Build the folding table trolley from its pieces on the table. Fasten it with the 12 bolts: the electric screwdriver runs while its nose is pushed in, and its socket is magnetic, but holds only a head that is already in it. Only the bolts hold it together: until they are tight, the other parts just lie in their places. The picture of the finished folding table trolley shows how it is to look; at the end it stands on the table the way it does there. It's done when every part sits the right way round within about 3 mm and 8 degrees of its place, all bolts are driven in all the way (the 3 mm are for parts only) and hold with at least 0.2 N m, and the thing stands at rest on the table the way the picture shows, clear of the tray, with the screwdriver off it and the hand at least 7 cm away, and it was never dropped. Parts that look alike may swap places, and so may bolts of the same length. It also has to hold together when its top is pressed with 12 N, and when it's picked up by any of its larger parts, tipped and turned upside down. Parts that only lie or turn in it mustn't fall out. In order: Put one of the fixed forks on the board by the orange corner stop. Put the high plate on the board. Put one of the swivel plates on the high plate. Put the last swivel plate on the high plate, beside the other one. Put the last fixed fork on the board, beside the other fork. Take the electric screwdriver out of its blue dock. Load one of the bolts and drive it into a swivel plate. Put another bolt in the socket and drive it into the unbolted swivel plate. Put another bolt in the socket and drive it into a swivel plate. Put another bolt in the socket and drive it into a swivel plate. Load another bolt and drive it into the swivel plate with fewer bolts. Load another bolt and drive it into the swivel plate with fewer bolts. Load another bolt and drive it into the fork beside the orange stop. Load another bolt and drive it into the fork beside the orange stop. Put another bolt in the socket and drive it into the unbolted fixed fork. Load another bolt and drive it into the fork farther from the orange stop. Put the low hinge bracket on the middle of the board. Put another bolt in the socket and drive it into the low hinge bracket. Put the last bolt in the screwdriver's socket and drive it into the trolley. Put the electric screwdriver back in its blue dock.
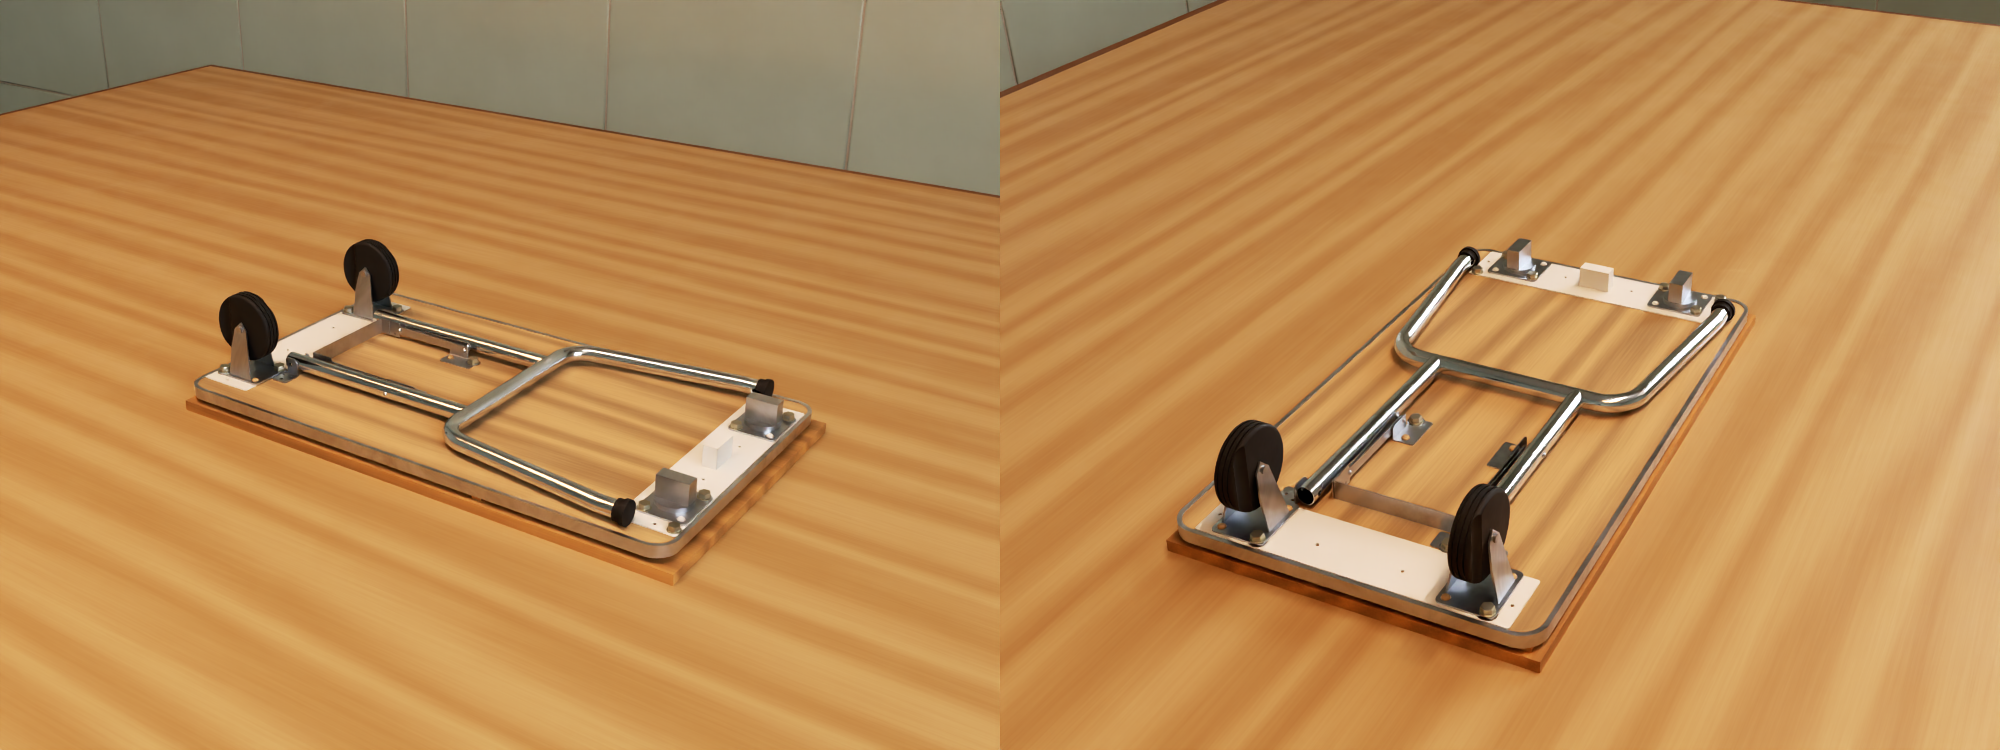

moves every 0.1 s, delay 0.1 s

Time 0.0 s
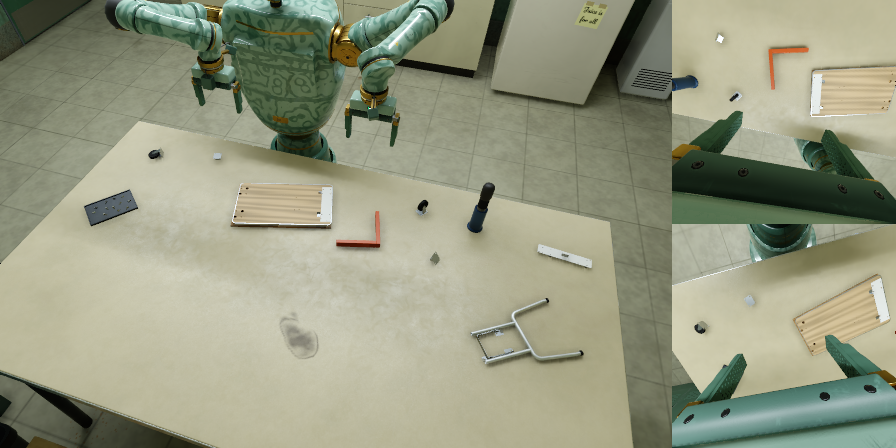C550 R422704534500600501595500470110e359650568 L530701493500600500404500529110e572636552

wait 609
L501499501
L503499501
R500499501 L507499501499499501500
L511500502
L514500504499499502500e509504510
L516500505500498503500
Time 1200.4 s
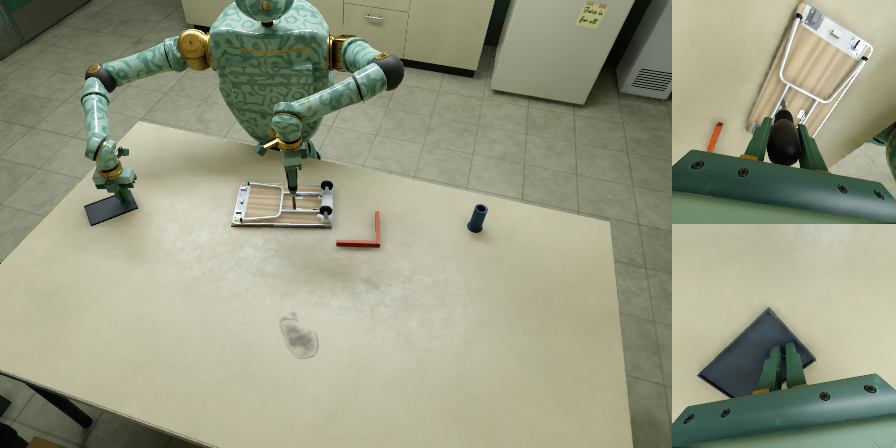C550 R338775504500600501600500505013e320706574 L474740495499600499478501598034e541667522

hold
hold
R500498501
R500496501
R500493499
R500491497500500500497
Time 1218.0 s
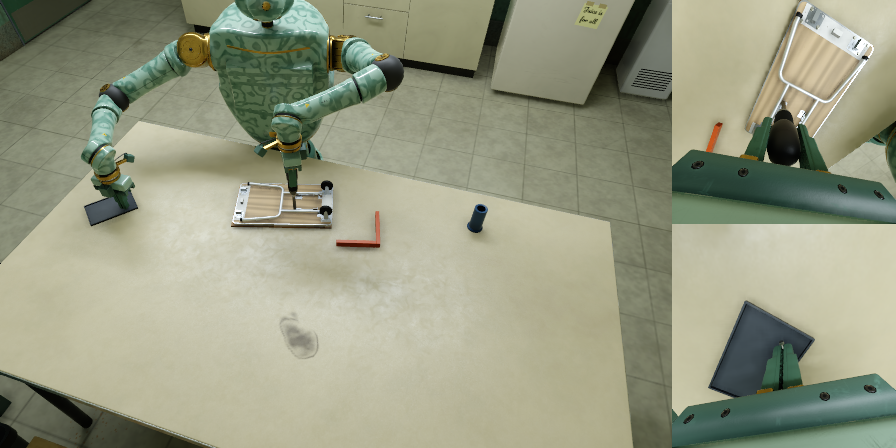C550 R337775499500600501596500473002e326722572 L474740495499600500478500598034e540668522

L500499501
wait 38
R500498500 L500499501
R500495500
R501492501500499500500 L500500501
R502488501500497499500 L500501501
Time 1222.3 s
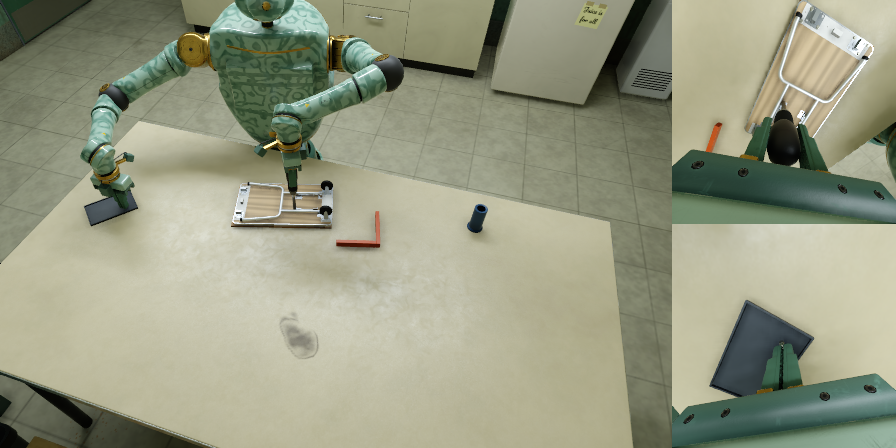C550 R337774499500600501596500473002e326721572 L474741495499600500478500598034e540668522

R503487501500495499500 L500502501e498498500
R506488500499491499500 L500503501
R510490500499488498500 L500504501
R513492501500485498500 L501505501
R514494501500483498500 L501505501
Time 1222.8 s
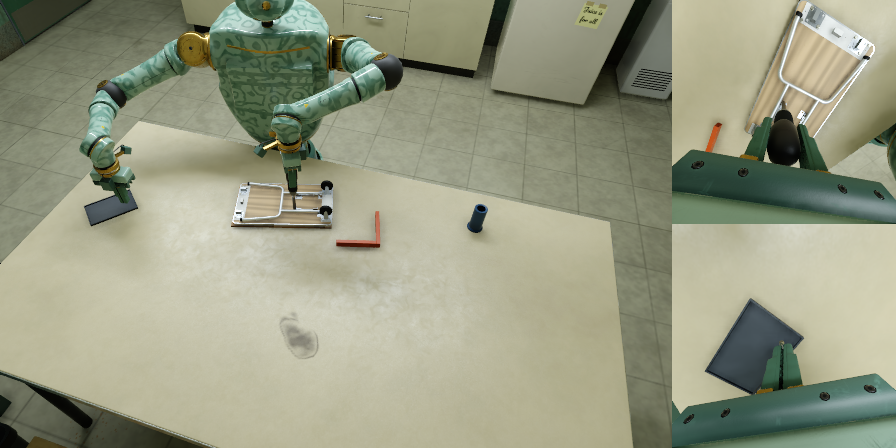C550 R341768499503600500599497488002e325719572 L474741495499600499478501598034e540667522

R514495500499482497500
R514495499499482497500 L501505501
R514495500499482497500
R514496501499483498500 L501505501
R514496501498483498500
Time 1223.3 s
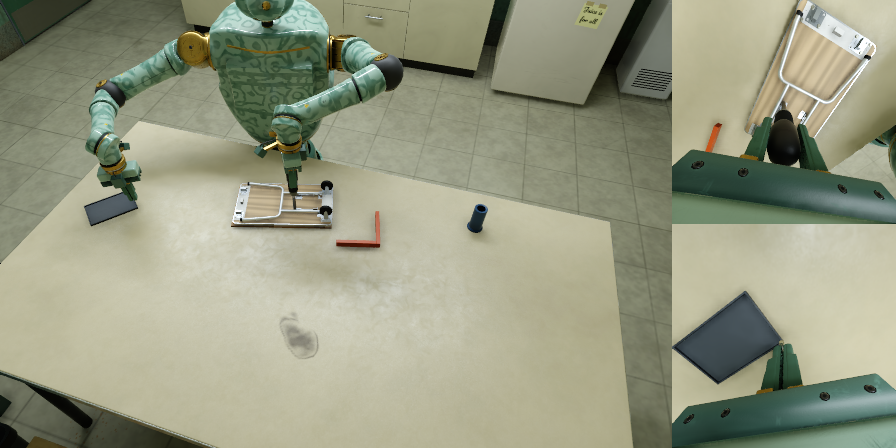C550 R348766500508600500597493522002e325717570 L474742495499600499478501598034e540667522

R515496501498482497500 L500505501
R515496502498482497500 L501506501
R515497501498483497500
R514498500498483498500
R514498500498483498500 L500506500
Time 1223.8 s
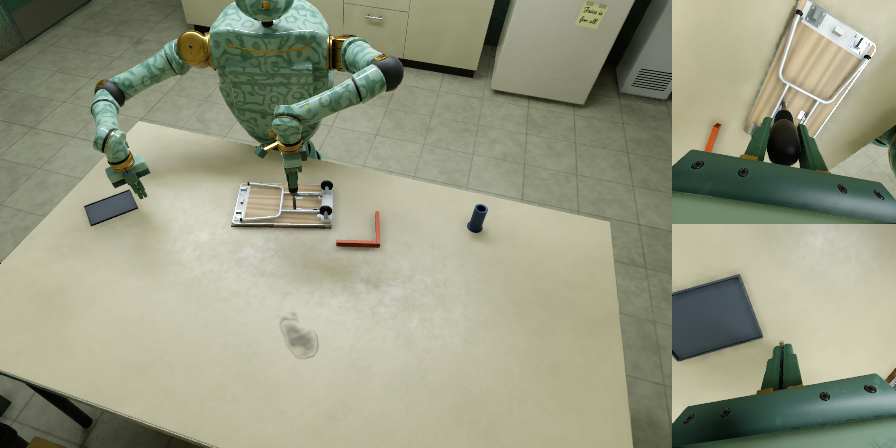C550 R356764500512599500585490552002e325717570 L474742495499600499478501598034e540668522

R514497499498482497500
R514497499497482497500
R514497499497483498500
R514497500497483498500
R514496500497483497500
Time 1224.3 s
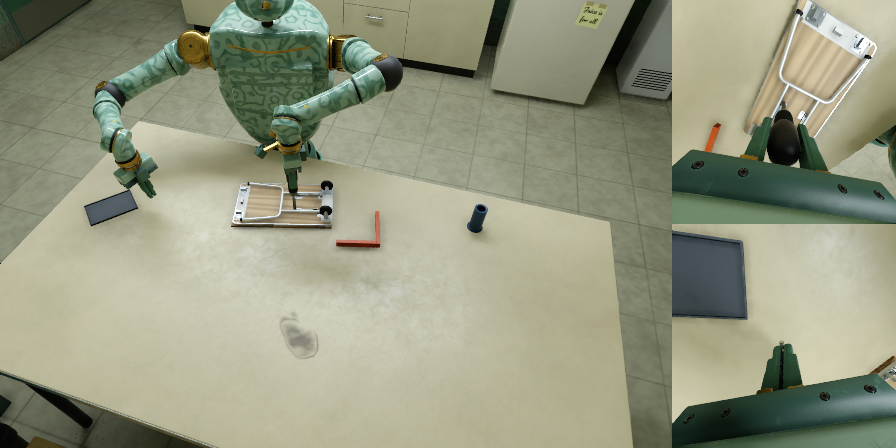C550 R364763500516599499562490578002e326717568 L474742495499600499478500598034e540668521

R514496500497483497500 L501505500
R515497500496482498500
R515498501496483498500
R514497501496483498500
R514498500496483497500
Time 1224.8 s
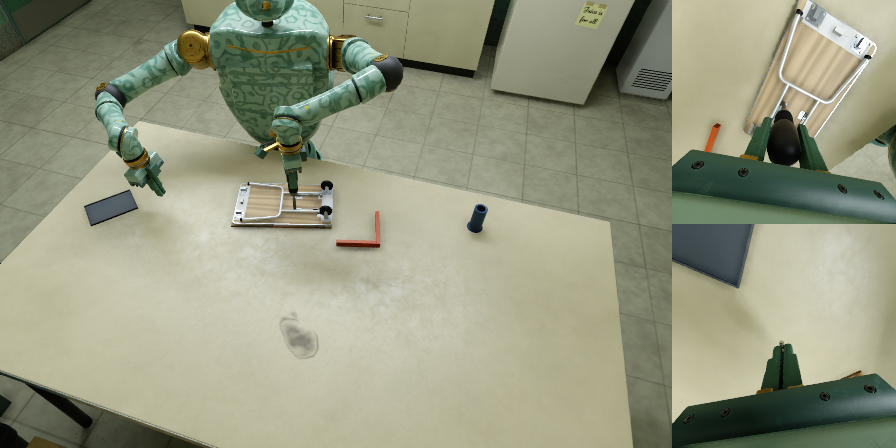C550 R372761501521598499533494594002e326717566 L474742495499600500478500598034e540668521

R514498499496483497500 L501505500
R514498499496483498500
R514498500495483498500
R513498501495483497500
R513498501495483497500
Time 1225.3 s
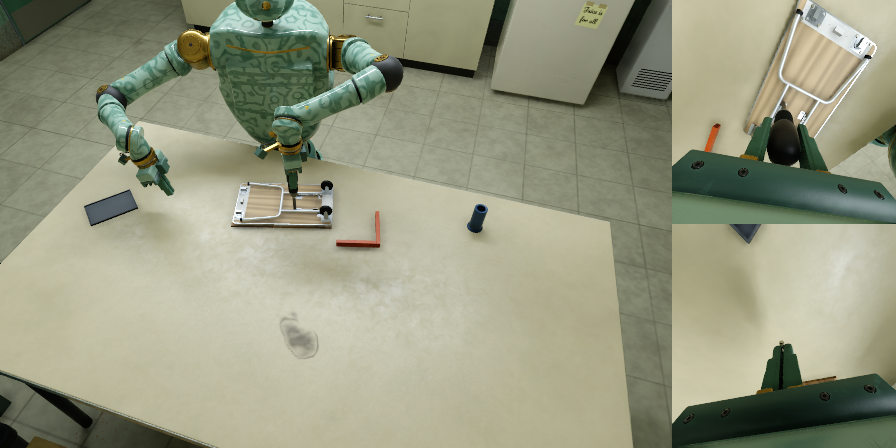C550 R379760501526597498501501600002e328718564 L474743495499600500478500598034e540668521

R513498500495483498500
R513498500495483498500
R514498500495483498500
R514498500494484498500
R515498500494484497500
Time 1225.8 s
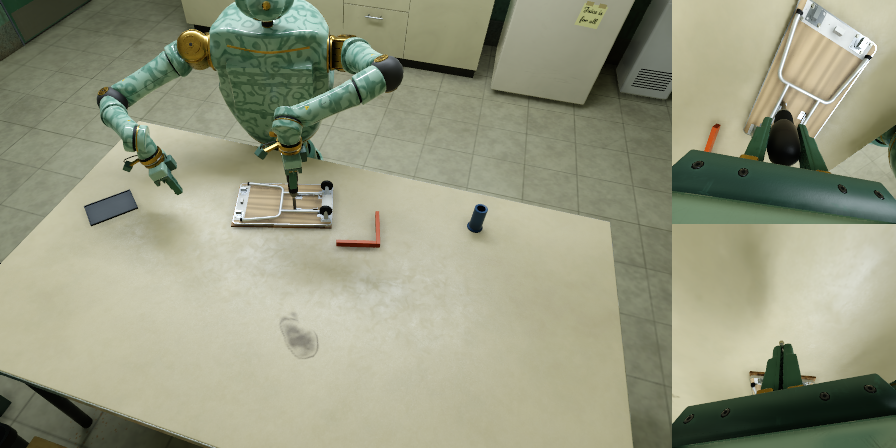C550 R387759501530595498469511595002e329718562 L474743495499600500478500598034e540668521

R515499500494484497500
R515499500494483498500
R515498500494483498500
R514498500494484498500
R514499500493484498500
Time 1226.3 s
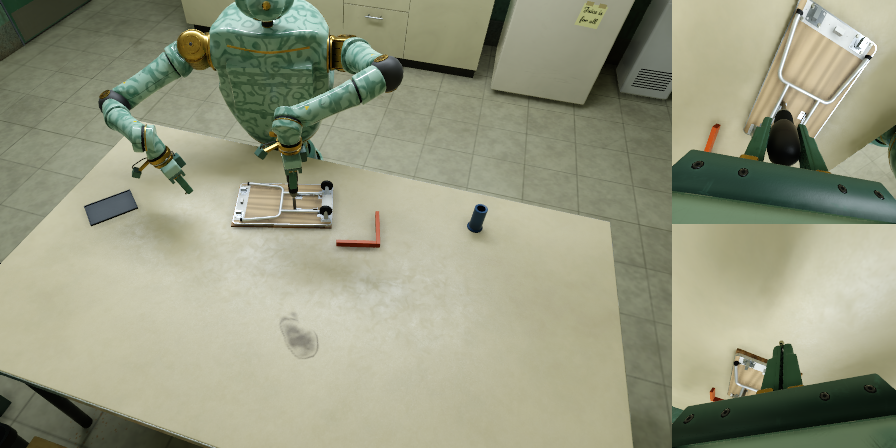C550 R394759502535594498443523579002e331719559 L474743495499600500478500598034e540668521

R514499500493484497500
R513499500493484497500
R513498501493484498500
R515498501493484498500
R516499501492484498500
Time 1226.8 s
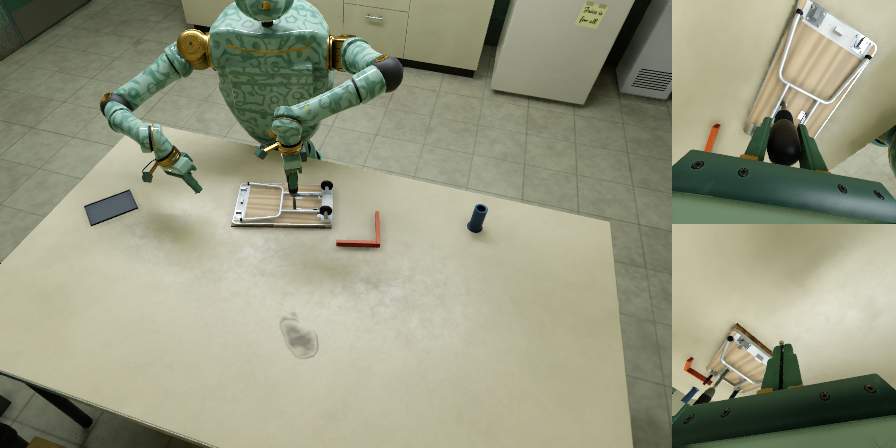C550 R402758502540592497423535554002e332720557 L474743495499600500478500598034e540668521

R515500500492484498500
R514500500492484497500
R514499500492484497500
R514499501492484498500
R514499500492484498500
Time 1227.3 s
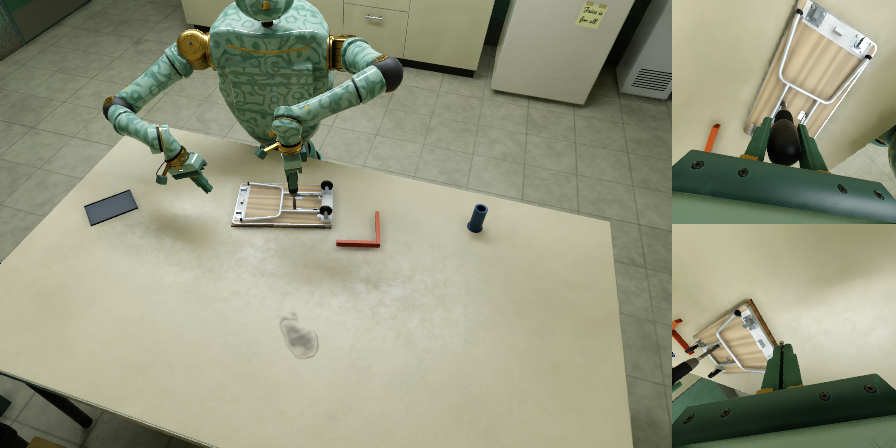C550 R409758502545589497413545522002e334722555 L474743495499600500478500598034e540668521

R514499500492485498500
R513499500492485498500
R513499500491485498500
R514500500491485497500
R515500500491485497500
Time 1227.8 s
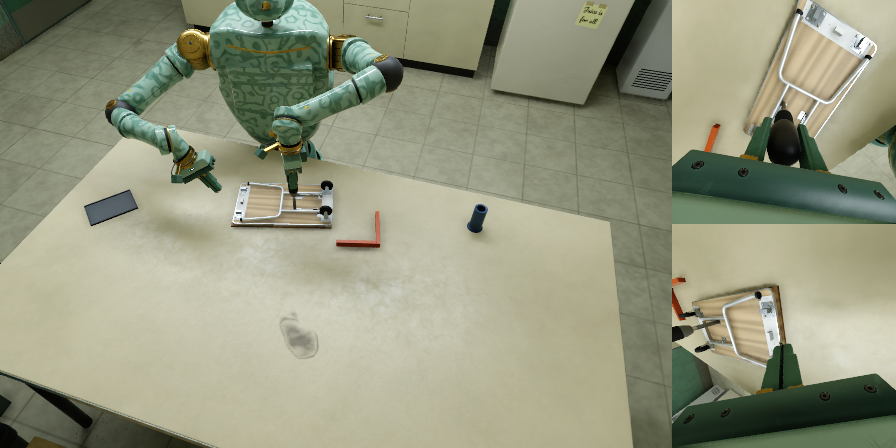C550 R417758503549587496413549489002e337723552 L474743495499600500478500598034e540668521

R515500499491485498500
R514500499491485498500
R513500500491485498500
R513500500490485498500
R513500500490485498500
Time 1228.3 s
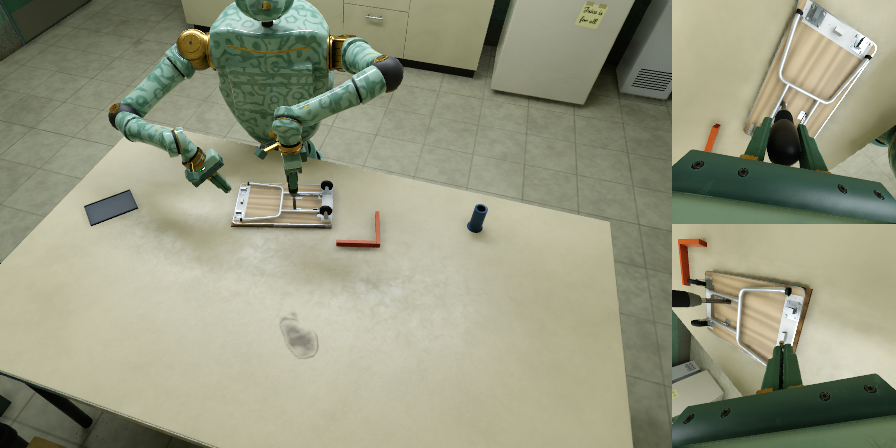C550 R424758502554584497423548457002e340724549 L474743495499600500478500598034e540668521

R514500501490486498500
R514500501490486497500
R514500501490486497500
R514500501490486498500
R514500501490486498500
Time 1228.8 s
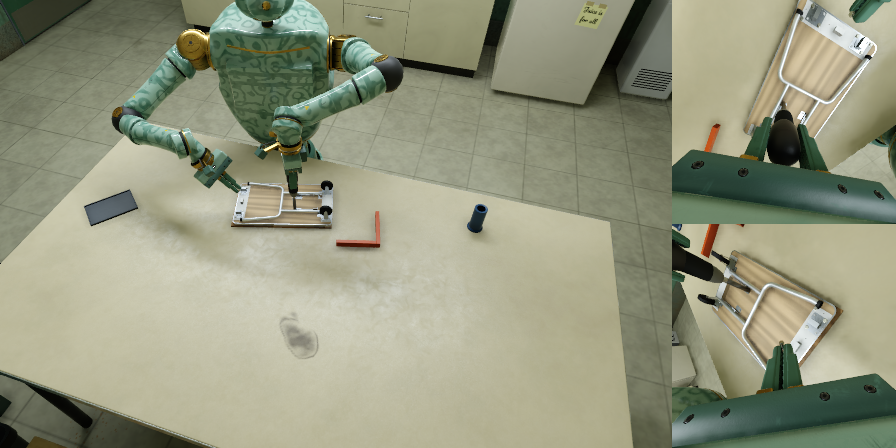C550 R432758503559581496441540430002e343726547 L474743495499600500478500598034e540668521

R514500500489486498500
R514500500489486498500
R515500500489486498500
R514501500489486498500
R514502500489486498500
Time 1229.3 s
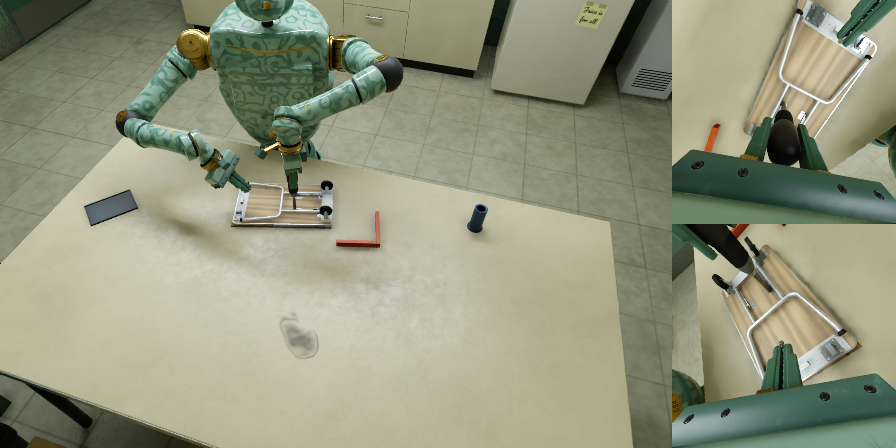C550 R439759503563578497464525410002e346727544 L474743495499600500478500598034e540668521

R514502500489487498500
R513501500489487498500
R513503500489487498500
R514506500490489498500
R513511500493492498500
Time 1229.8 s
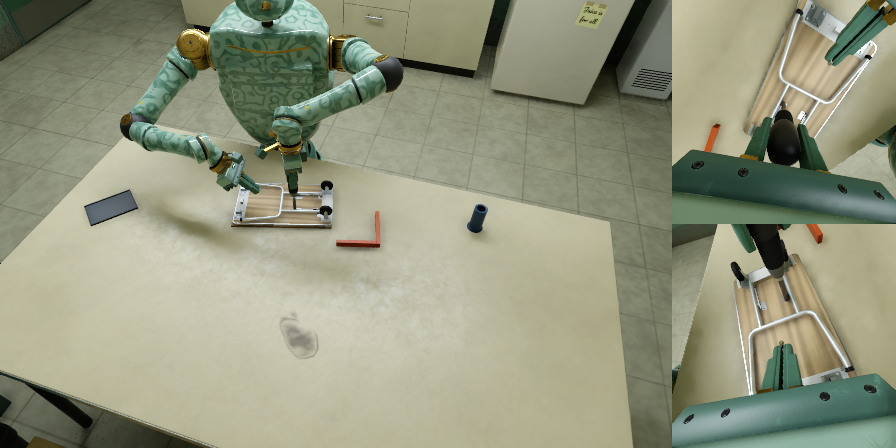C550 R447760503566575497488506401002e350728542 L474743495499600500478500598034e540668521

R511516500496495499500
R507515500498497499500
R503507500499499500500
R501501500
hold
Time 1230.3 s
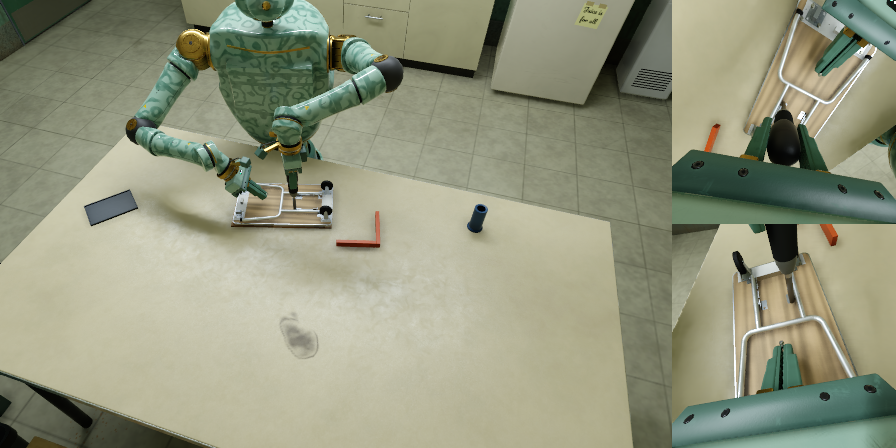C550 R451766503568574497496500400002e353732542 L474743495499600500478500598034e540668521

hold
R500502500
R502508499
R504514498
R503513499
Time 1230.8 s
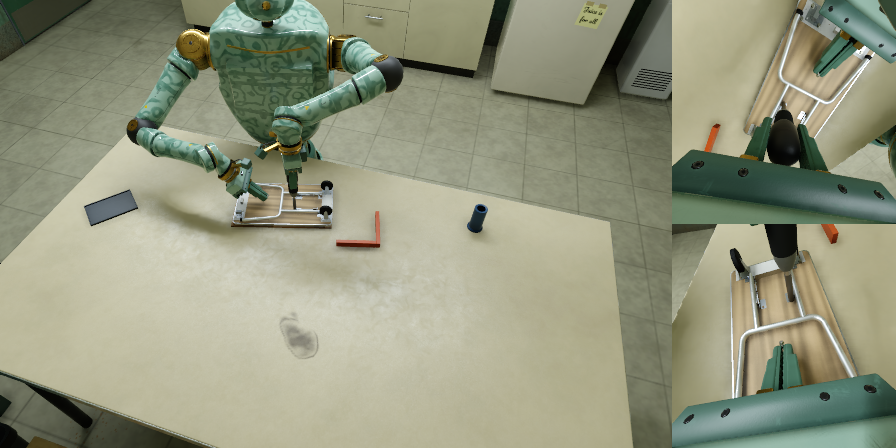C550 R451768502568574497495500400002e354732542 L474743495499600500478500598034e540668521

R501509500
R500505501
hold
R500503501
hold
hold
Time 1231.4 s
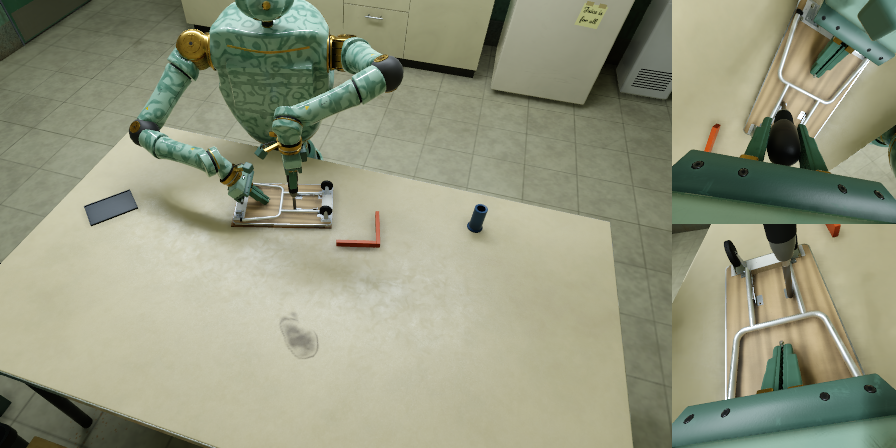C550 R452771502568573497495500400002e354734542 L474743495499600500478500598034e540668521

hold
hold
hold
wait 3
L501502500
L501500500
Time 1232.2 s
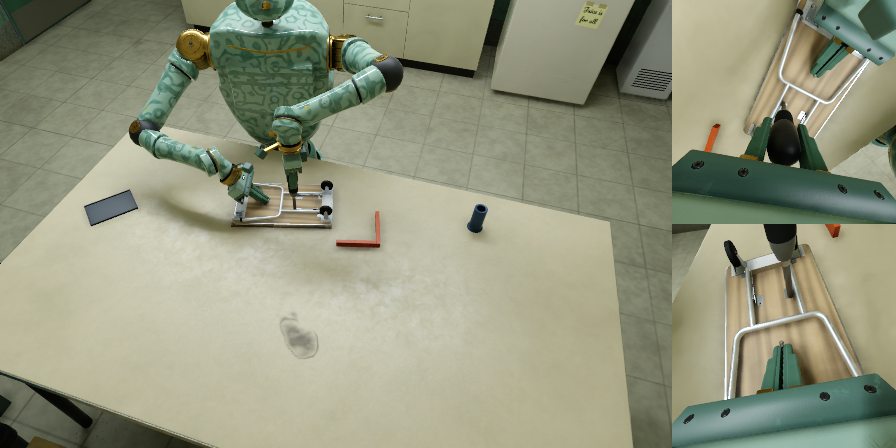C550 R452771502568573497495500400002e354734542 L474743495499600500478500598034e540668521

L500497500
L500494500
L500490500
R500500501 L501484501500499503500
R500497501 L502484502501498506500
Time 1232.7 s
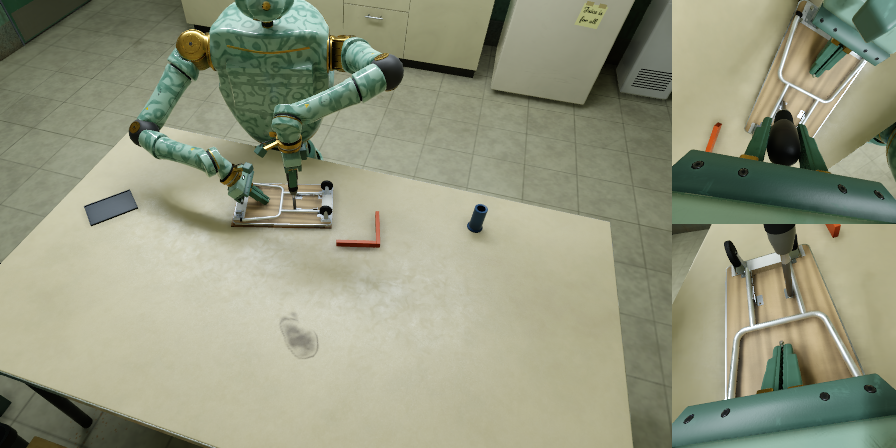C550 R452771502568573497495500400002e354734542 L474740495499600500478500598034e540667522

R500488501 L503486503501497509500
R499478502 L503488504501496512500
R500473502 L504490506502495515500
R501472501 L505492506502495517500
R502476501 L505493505502495517500
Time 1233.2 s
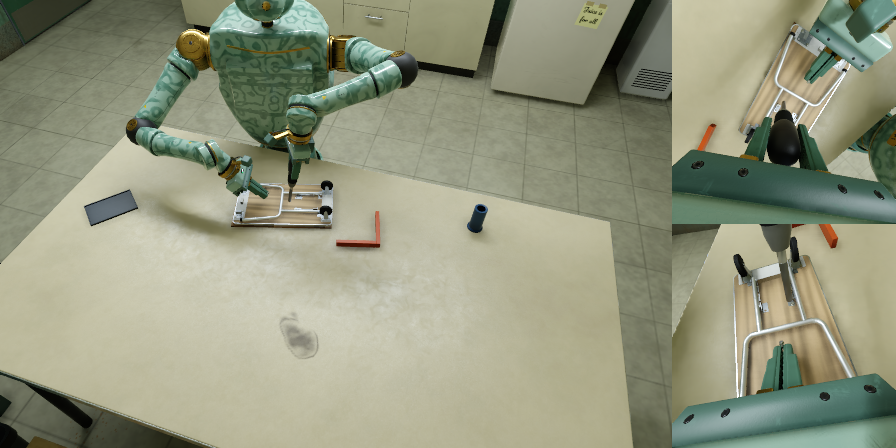C550 R452763503568574497495500400002e353731541 L476733497480598501472494596034e552668527

R502483501e502497496 L504492505503494517500
R501491502 L504492505504495517500
L504493504503495518500
L505493505503495518500
L506492505504496517500
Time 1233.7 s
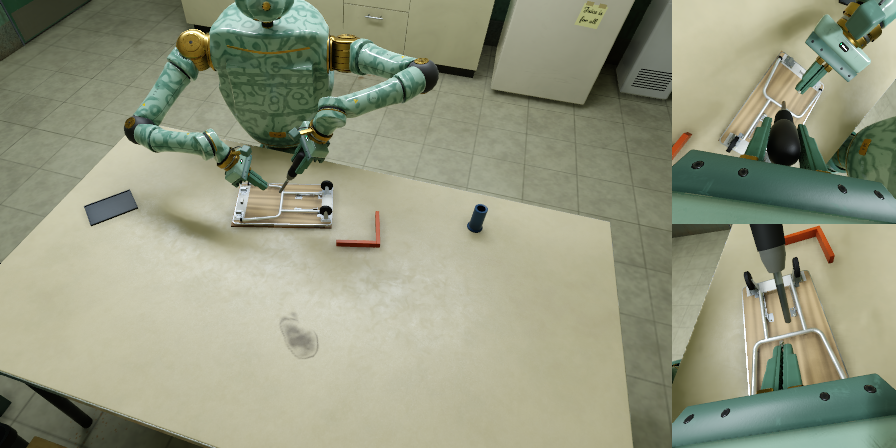C550 R452756503568574497495500400002e354728539 L478729499449586502467479592034e568678535

L505492505504496515500
R500500500 L504493504503496513500
L503495503502497510500
L502497503502499507500
hold
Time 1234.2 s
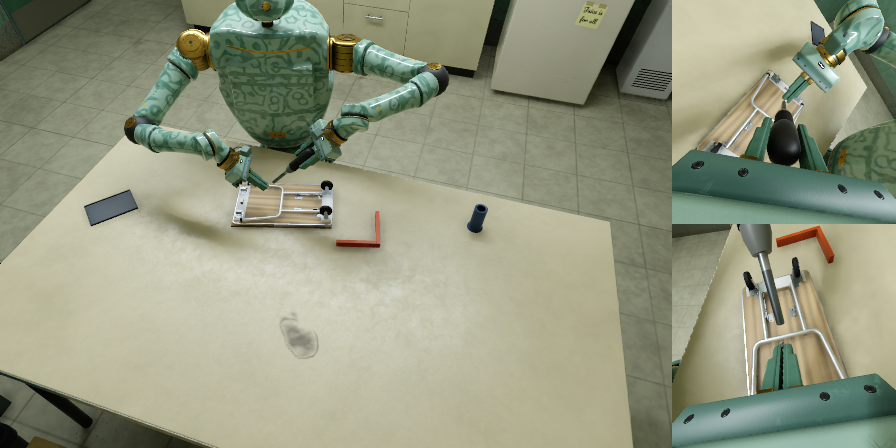C550 R452756503568574497495501400002e354728539 L480726501429570502468466588034e578687544

L500498501500500501500
hold
L500499501
hold
hold
hold
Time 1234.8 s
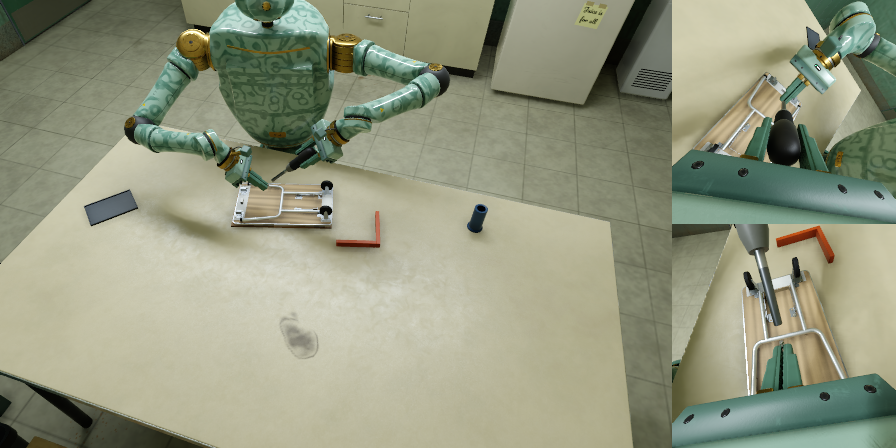C550 R452756503568574497495501400002e354728539 L481726501427568502469464588034e578688545

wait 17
L499501501
L496504502e499498498
L494507502
L492509502
L493507502
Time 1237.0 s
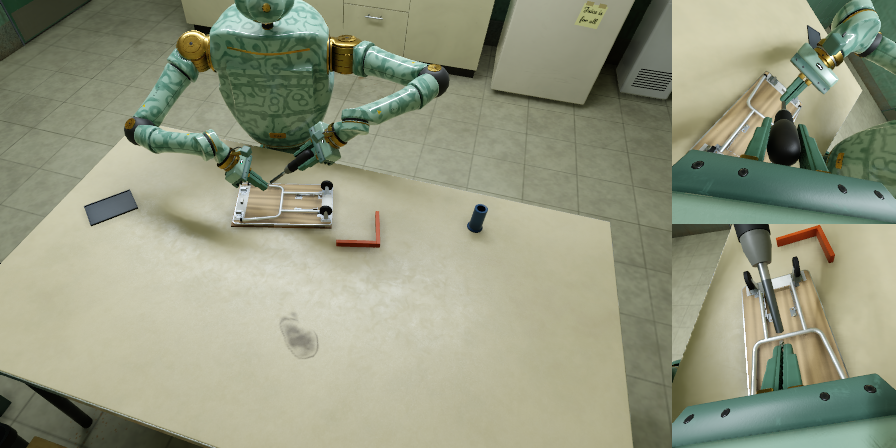C550 R452756503568574497495501400002e354729538 L479728502427568502469464588034e578688544

R500499501 L495504502
L497502502
L497502502
L497503502
L496503502
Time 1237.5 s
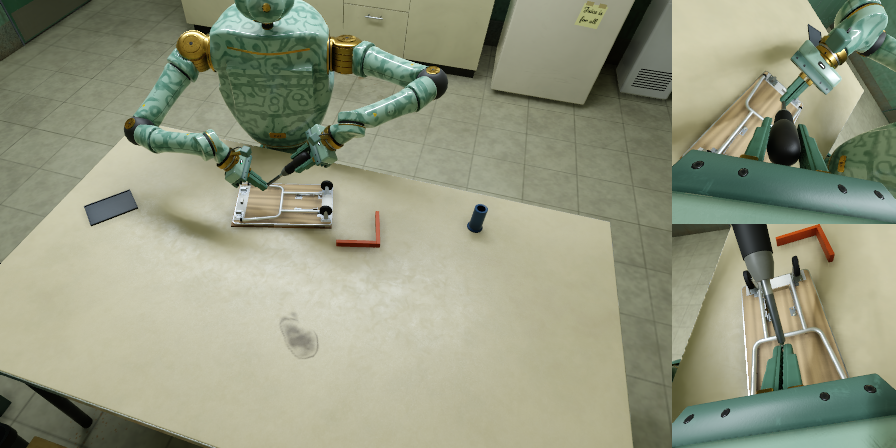C550 R452756503567574497495501400002e354729538 L477731502427568502469464588034e577688542

L496504501
L495504502
L495504502
L495503501
L496502501
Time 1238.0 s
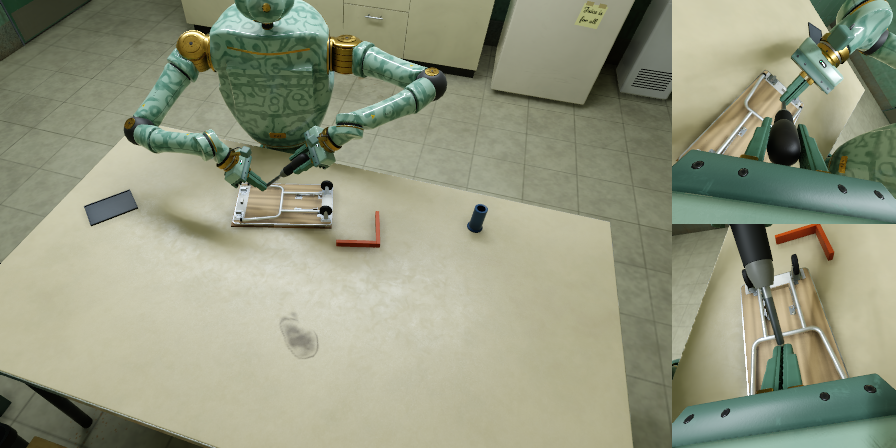C550 R452757503567574497495501400002e354729538 L475732502427568502469464588034e576689542

L497502502
hold
hold
hold
L498502502
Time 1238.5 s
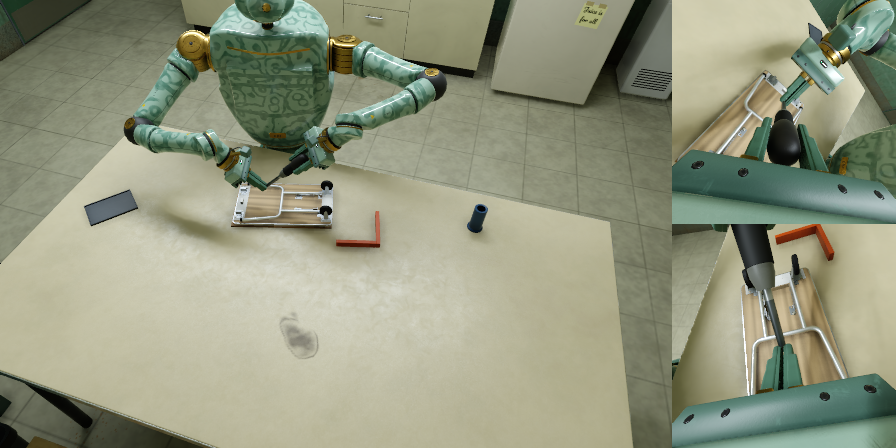C550 R452757503567574497495501400002e354729538 L475733502427568502469464588034e576689541

hold
L499502502
hold
hold
L500500501
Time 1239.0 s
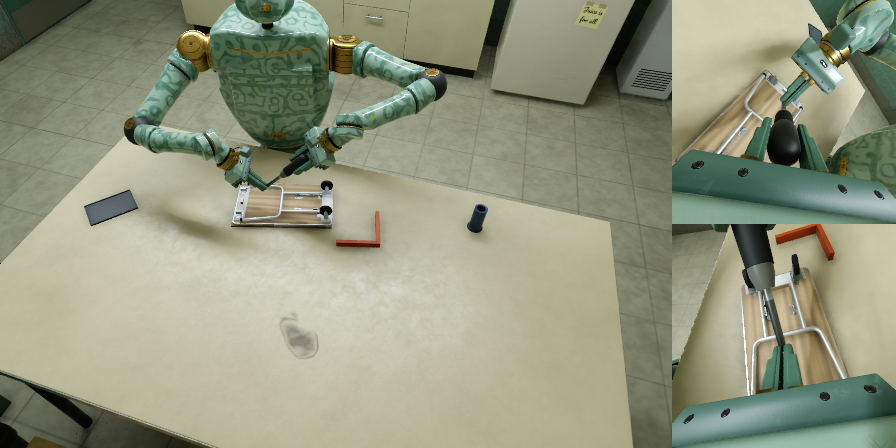C550 R452757503567574497495501400002e354729538 L475733502427568502469464588034e576689542

L502497500
L502497500
L500498500
hold
hold
